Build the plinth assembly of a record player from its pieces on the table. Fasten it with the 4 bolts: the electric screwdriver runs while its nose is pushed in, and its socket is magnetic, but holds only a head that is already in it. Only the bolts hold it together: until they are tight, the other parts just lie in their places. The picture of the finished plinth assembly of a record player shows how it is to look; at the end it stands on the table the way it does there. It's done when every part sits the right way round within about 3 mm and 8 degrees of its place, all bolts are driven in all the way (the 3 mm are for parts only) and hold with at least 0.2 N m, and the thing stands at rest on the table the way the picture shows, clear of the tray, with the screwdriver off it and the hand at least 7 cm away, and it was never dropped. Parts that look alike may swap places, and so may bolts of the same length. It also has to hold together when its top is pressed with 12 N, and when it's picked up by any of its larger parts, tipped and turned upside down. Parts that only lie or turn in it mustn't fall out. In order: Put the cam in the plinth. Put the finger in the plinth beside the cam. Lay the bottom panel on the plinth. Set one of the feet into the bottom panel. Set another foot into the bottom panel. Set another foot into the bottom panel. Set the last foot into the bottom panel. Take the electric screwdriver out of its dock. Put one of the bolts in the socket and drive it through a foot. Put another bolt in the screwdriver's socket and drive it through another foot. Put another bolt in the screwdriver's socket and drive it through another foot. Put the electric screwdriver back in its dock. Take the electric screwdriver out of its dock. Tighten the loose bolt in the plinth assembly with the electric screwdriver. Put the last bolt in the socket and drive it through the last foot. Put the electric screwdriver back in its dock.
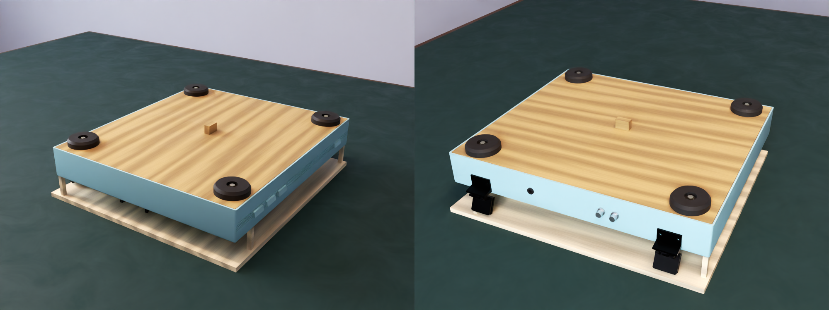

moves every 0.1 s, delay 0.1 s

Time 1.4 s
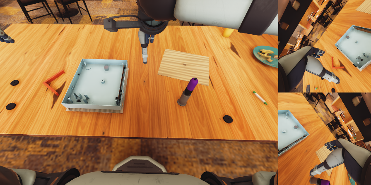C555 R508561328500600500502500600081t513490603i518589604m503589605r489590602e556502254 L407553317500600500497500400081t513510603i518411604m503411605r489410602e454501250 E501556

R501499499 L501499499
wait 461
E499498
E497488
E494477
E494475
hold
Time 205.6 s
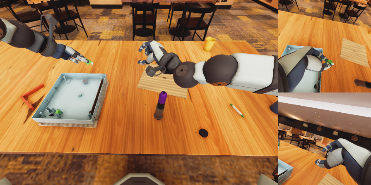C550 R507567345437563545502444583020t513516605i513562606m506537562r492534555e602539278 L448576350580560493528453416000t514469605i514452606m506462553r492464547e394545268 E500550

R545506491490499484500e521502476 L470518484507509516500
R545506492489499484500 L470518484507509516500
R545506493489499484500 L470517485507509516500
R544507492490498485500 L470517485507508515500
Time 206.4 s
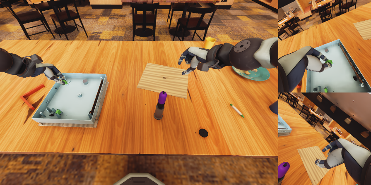C550 R546574337472594519480475595020t513516605i513562606m506537562r492534555e616540259 L421593338542591494519484403000t514469605i514452606m506462553r492464547e384552254 E500550

R542506492490499485500 L470519483507509516500
R538506492491499487500e499497498 L469519483507509516500
R530505493493499489500 L470519484507509515500
R520503495495499492500 L471520484507508515500
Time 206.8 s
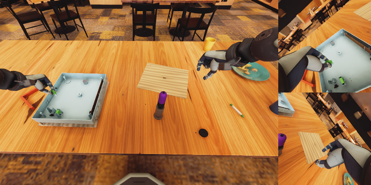C550 R565577334493600505475494597020t513516605i513562606m506537562r492534555e616538256 L407602331520598500508499400000t514469605i514452606m506462553r492464547e379562245 E500550

R511501497 L476521487506507513500
R504500498 L483523490504505509500
L491522494502503505500
L496518497
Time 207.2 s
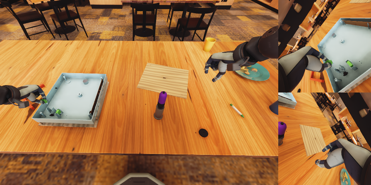C550 R570578332500600500474500596020t513516605i513562606m506537562r492534555e616538256 L396611326502600508498508400000t514469605i514452606m506462553r492464547e377575237 E500550

L499511499
hold
hold
hold
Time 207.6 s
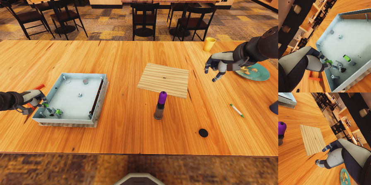C550 R570578332500600500474500596020t513516605i513562606m506537562r492534555e616537256 L395617326500600508497508400000t514469605i514452606m506462553r492464547e377578235 E500550

hold
L501499499
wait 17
Li501510496
hold
hold
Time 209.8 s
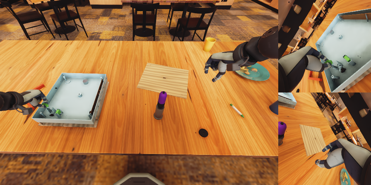C550 R570578332500600500474500596020t513516605i513562606m506537562r492534555e616537256 L395617326500600508497508400000t514469605i514452606m506462553r492464547e377578235 E500550

hold
hold
Li501509497
Lt500490497
hold
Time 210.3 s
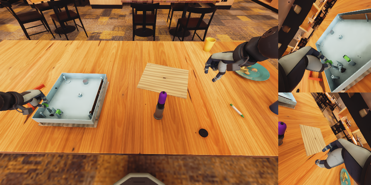C550 R570578332500600500474500596020t513516605i513562606m506537562r492534555e616537256 L395617326500600508497508400000t514469605i513452605m506462553r492464547e377578235 E500550

hold
hold
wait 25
L501500499
L502501500499500497500
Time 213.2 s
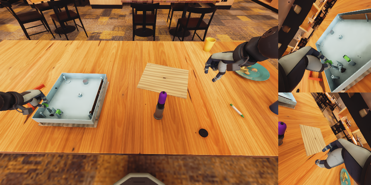C550 R570578332500600500474500596020t513516605i513562606m506537562r492534555e616537256 L395617326500600508497508400000t513469605i513452606m506462553r492464547e377578235 E500550

L503503500498500495500
L503504500498500495500
L501504499499500495500
L500504499500500494500
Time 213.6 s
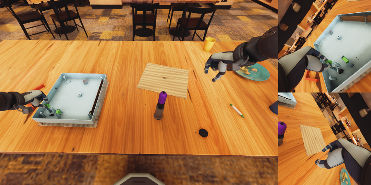C550 R570578332500600500474500596020t513516605i513562606m506537562r492534555e616537256 L396618326507600506497506400000t513469605i513452606m506462553r492464547e377577235 E500550

L499505499500500494500
L500505499500500495500
L500504499500500495500
L500503499
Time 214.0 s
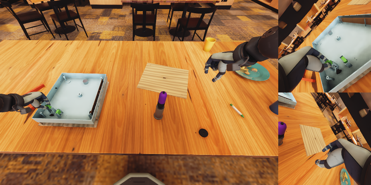C550 R570578332500600500474500596020t513516605i513562606m506537562r492534555e616537256 L396621326515599505498506400000t513469605i513452606m506462553r492464547e377579234 E500550

L500503499
hold
L501502498
L500502499
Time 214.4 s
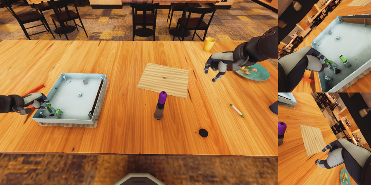C550 R570578332500600500474500596020t513516605i513562606m506537562r492534555e616537256 L396622326517598505498506400000t513469605i513452606m506462553r492464547e377580234 E500550

L500502499
L500501499
L500501499
L500501499500500501500
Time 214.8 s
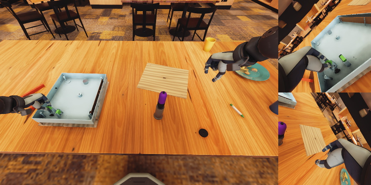C550 R570578332500600500474500596020t513516605i513562606m506537562r492534555e616537256 L396623326517598505498506400000t513469605i513452606m506462553r492464547e377580233 E500550

L501501499500500503500
L501501499
hold
hold
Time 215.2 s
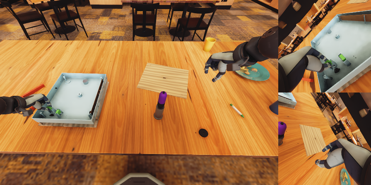C550 R570578332500600500474500596020t513516605i513562606m506537562r492534555e616537256 L396624326514599505497506400000t513469605i513452606m506462553r492464547e377580233 E500550

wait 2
L501500499501500503500
L503502499501500508500
L503503499500500509500
L503503499500500508500
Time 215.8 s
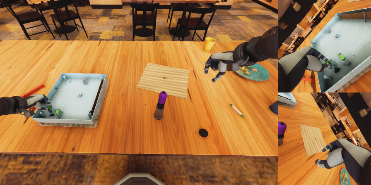C550 R570578332500600500474500596020t513516605i513562606m506537562r492534555e616537256 L396624326509599506497506400000t513469605i513452606m506462553r492464547e377580233 E500550

L502503499
L501502499500500502500
L500502499t501491497
Li501509497
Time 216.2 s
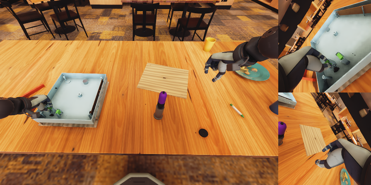C550 R570578332500600500474500596020t513516605i513562606m506537562r492534555e616537256 L396626326502600506497506400000t513469605i513452606m506462553r492464547e377579234 E500550

Lt501496499i501504499
Lt500501500i500499500
hold
Lt500501500i500499500
Lt500501500i500499500
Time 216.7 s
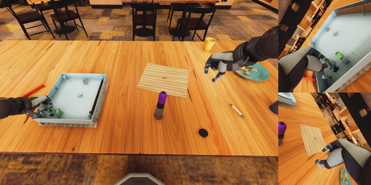C550 R570578332500600500474500596020t513516605i513562606m506537562r492534555e616537256 L396626326501600506497506400002t513471605i513450606m506462553r492464547e377579234 E500550

Lt500502500i500498500
Lt500506500i499495500m500500501r500501501
Li499495500m500500502r500501504
Lm500501506r500502505
Lm500501504r500502505
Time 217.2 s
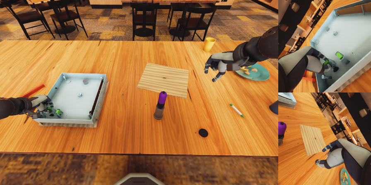C550 R570578332500600500474500596020t513516605i513562606m506537562r492534555e616537256 L396626326501600506497506400008t513475605i513446606m506462553r492465548e377579234 E500550

Lm499501506r500501504
Lm499500505r500500503
hold
hold
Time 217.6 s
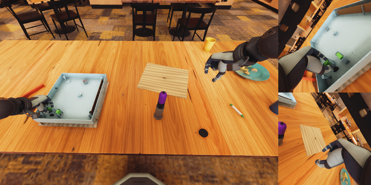C550 R570578332500600500474500596020t513516605i513562606m506537562r492534555e616537256 L396626326501600506497506400010t513477605i512444606m505464560r492467554e377579234 E500550

Lm500500501r500500501
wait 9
L501498499
L501492499
L501484500
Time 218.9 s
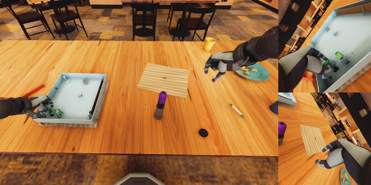C550 R570578332500600500474500596020t513516605i513562606m506537562r492534555e616537256 L396626326501600506497506400010t513477605i512444606m505464562r492466555e377579234 E500550

L503477500
L506472501500501500500
L517469502500503500500
L528467503499505501500
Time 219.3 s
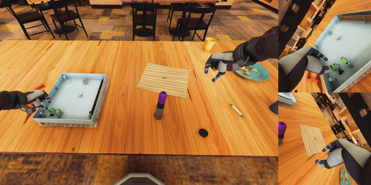C550 R570578332500600500474500596020t513516605i513562606m506537562r492534555e616537256 L398616327502600506496506400010t513477605i512444606m505464562r492466555e377576236 E500550

L534465504499506501500
L536464505499505500500
L536464505498505500500
L535464504498506501500e512467521
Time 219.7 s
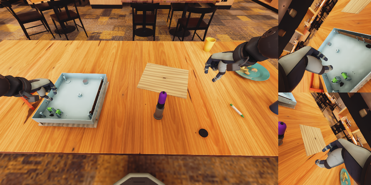C550 R570578332500600500474500596020t513516605i513562606m506537562r492534555e616537256 L412602329501600504488504401010t513477605i512444606m505464562r492466555e378563243 E500550

L534464504499506501500
L534466504499506500500
L532467504499506500500
L529469503499505500500
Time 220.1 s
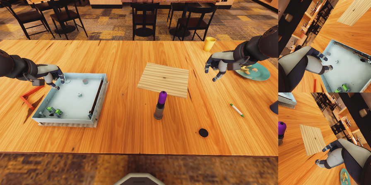C550 R570577332500600500474500596020t513516605i513562606m506537562r492534555e616537256 L427587331500600502479502402010t513477605i512444606m505464562r492466555e384549251 E500550

L523476502499504500500
L516484501
L508492500500501500500
hold
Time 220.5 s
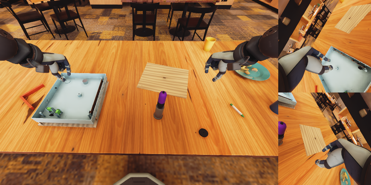C550 R570577332500600500474500596020t513516605i513562606m506537562r492534555e616537256 L435578332500600501475501403010t513477605i512444606m505464562r492466555e390540256 E500550

L499499499
hold
hold
hold
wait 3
